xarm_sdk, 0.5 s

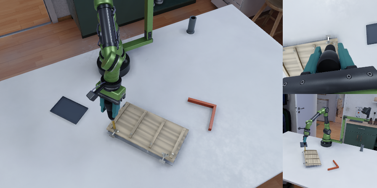R 362 -151 189, 13 -20 -97, -82 -58 1, 39. Camera 854 -260 967, -53 26 -81, 45 90 0
arm.set_servo_cartesian([362.3, -150.9, 188.8, 179.3, -13.9, -54.6])
arm.set_gripper_position(351)

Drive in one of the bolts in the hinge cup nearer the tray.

arm.set_servo_cartesian([360.0, -153.2, 188.8, 179.6, -14.7, -54.6])
arm.set_gripper_position(1)
